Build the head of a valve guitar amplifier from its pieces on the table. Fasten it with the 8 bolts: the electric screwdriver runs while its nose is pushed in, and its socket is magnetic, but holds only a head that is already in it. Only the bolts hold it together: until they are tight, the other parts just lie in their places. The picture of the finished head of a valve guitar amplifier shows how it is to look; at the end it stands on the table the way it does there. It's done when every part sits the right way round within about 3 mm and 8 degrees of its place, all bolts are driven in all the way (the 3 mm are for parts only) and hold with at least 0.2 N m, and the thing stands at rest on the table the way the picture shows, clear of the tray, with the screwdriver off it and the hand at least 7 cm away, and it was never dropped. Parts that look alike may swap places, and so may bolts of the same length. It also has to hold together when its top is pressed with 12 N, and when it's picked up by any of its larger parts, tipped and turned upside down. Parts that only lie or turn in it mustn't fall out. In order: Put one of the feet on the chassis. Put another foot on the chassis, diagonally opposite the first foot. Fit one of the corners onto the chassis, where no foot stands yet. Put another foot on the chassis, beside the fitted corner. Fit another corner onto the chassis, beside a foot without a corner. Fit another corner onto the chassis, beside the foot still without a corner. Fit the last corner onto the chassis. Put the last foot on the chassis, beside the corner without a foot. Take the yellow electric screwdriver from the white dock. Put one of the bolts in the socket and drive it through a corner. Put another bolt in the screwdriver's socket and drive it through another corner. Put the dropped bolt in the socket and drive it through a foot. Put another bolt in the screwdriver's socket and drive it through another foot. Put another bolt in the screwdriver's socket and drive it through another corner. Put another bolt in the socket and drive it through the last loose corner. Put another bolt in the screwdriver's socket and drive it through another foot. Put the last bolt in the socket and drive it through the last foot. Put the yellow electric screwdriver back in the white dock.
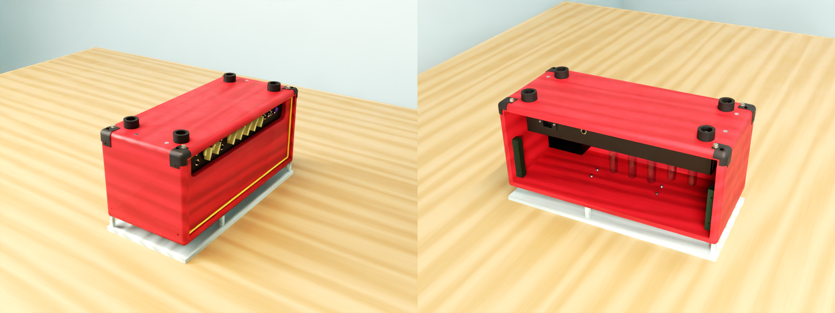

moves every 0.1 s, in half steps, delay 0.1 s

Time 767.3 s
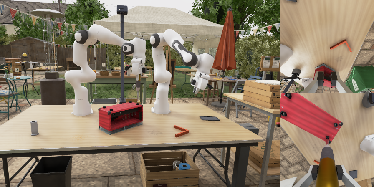C511 R496544601498600500526500597034e391467652 L603565598477597497506499400014e542465680

R500502500 L567480496502500462500
L552484501502500476500
R500498500 L538488502501502488500
L524492500
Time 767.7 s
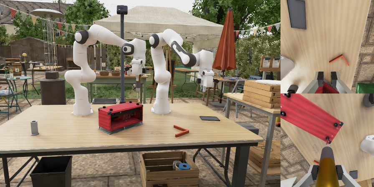C511 R496545601498600500526501597034e391467652 L616561598500600499506499400014e541465680

L512494501
L506498501
hold
L502500500
